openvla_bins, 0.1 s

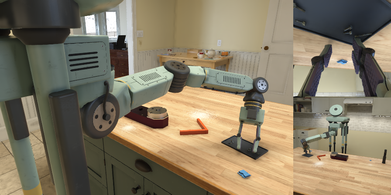R 385 187 771, -25 94 -22, 89 14 -43, 40. Base. Camera 1222, -1 -95 -32

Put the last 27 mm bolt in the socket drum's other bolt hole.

128 128 129 128 128 128 86 128 128 128
